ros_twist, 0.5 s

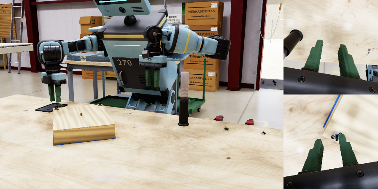R 624 -113 862, 0 0 -100, 9 100 0, 29. L 474 302 940, 0 0 -100, -14 -99 0, 29. Base. Camera 1552 817 1168, -86 -45 -22, -46 89 -1

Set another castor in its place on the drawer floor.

right_twist: {linear: {x: -0.131, y: -0.159, z: 0.049}, angular: {x: 0.01, y: 0.01, z: 0.65}}
right_gripper: {position: 0.029}
left_twist: {linear: {x: -0.003, y: 0.020, z: 0.175}, angular: {x: 0.00, y: 0.00, z: 0.04}}
left_gripper: {position: 0.029}
cmd_vel: {linear: {x: 0.000, y: 0.000}, angular: {z: 0.000}}
